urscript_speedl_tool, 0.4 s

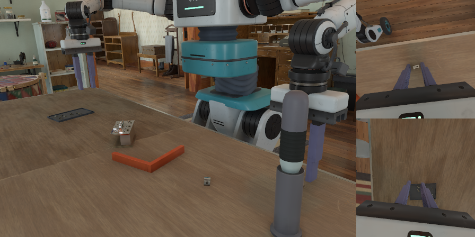R -345 202 1080, 0 100 0, -81 0 -59, 35. L 232 292 538, 0 100 1, 59 0 -81, 35. Base. Camera 323, -1 30 95, 100 5 0

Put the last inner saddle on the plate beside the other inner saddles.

speedl(in_tool([0.000, 0.000, 0.000, 0.00, 0.00, 0.00]), a=5) # right
rq_move(186) # right
speedl(in_tool([0.000, 0.003, 0.027, 0.00, 0.00, 0.00]), a=5) # left
rq_move(186) # left
set_base([0.000, 0.000, 0.000])
